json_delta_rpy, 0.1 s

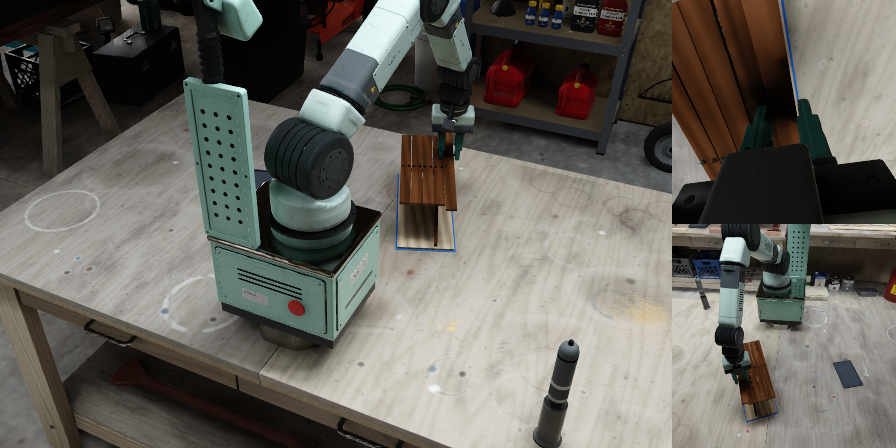R 531 -116 137, 8 4 -100, 37 -93 -1, 28. Camera -927 -554 1003, 72 37 -58, 45 -89 -1

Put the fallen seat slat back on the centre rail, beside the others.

{"arm": {"grip": 0.41}}
